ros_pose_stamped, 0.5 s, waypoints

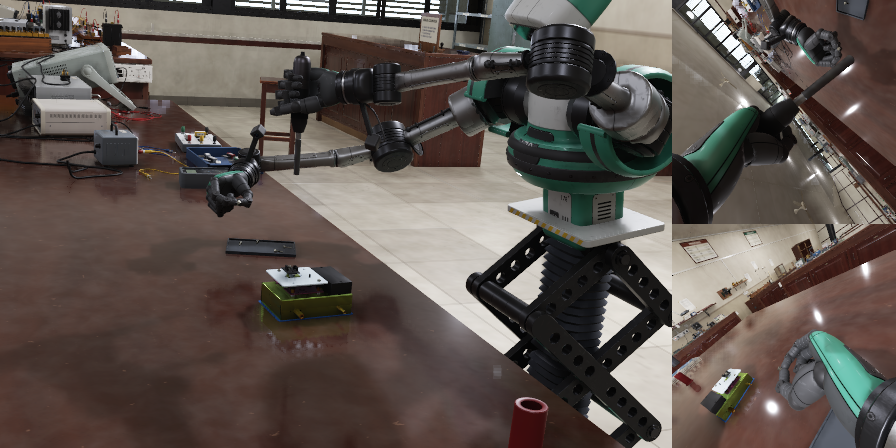R 657 -214 114, -12 93 -34, 98 16 9, 0, tips 17 40 106, 19 53 108, 7 44 68, -10 42 59, -21 41 54. L 649 -85 345, 99 -8 -10, 9 98 15, 0, tips 35 -64 103, 20 -40 66, 6 -39 66, -10 -34 61, -22 -33 59. Base. Camera 1106 1400 540, -37 -89 -26, -93 36 8
right_pose: {position: {x: 0.6571, y: -0.2138, z: 0.1135}, orientation: {x: -0.510, y: -0.640, z: -0.401, w: 0.412}}
right_gripper: {position: 0.0000}
right_thumb: {thumb_x: 0.0174, thumb_y: 0.0403, thumb_z: 0.1058}
right_index: {index_x: 0.0189, index_y: 0.0533, index_z: 0.1078}
right_middle: {middle_x: 0.0067, middle_y: 0.0441, middle_z: 0.0676}
right_ring: {ring_x: -0.0096, ring_y: 0.0416, ring_z: 0.0593}
right_little: {little_x: -0.0212, little_y: 0.0409, little_z: 0.0539}
left_pose: {position: {x: 0.6485, y: -0.0846, z: 0.3450}, orientation: {x: 0.087, y: 0.738, z: 0.026, w: 0.669}}
left_gripper: {position: 0.0000}
left_thumb: {thumb_x: 0.0349, thumb_y: -0.0643, thumb_z: 0.1027}
left_index: {index_x: 0.0202, index_y: -0.0395, index_z: 0.0655}
left_middle: {middle_x: 0.0058, middle_y: -0.0386, middle_z: 0.0663}
left_ring: {ring_x: -0.0099, ring_y: -0.0343, ring_z: 0.0614}
left_little: {little_x: -0.0219, little_y: -0.0325, little_z: 0.0585}
base: {forward: 0.0000, left: 0.0000, turn_left: 0.000}

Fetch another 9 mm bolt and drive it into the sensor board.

right_pose: {position: {x: 0.6441, y: -0.1922, z: 0.1342}, orientation: {x: -0.488, y: -0.537, z: -0.498, w: 0.476}}
right_thumb: {thumb_x: 0.0178, thumb_y: 0.0417, thumb_z: 0.1049}
right_index: {index_x: 0.0191, index_y: 0.0516, index_z: 0.1066}
right_middle: {middle_x: 0.0066, middle_y: 0.0441, middle_z: 0.0678}
right_ring: {ring_x: -0.0097, ring_y: 0.0411, ring_z: 0.0599}
right_little: {little_x: -0.0211, little_y: 0.0406, little_z: 0.0541}
left_pose: {position: {x: 0.6517, y: -0.1544, z: 0.3443}, orientation: {x: 0.086, y: 0.739, z: 0.019, w: 0.668}}
left_thumb: {thumb_x: 0.0344, thumb_y: -0.0654, thumb_z: 0.1021}
left_index: {index_x: 0.0207, index_y: -0.0461, index_z: 0.0591}
left_middle: {middle_x: 0.0062, middle_y: -0.0446, middle_z: 0.0564}
left_ring: {ring_x: -0.0099, ring_y: -0.0413, ring_z: 0.0544}
left_little: {little_x: -0.0220, little_y: -0.0397, little_z: 0.0494}
base: {forward: -0.0001, left: 0.0000, turn_left: 0.000}
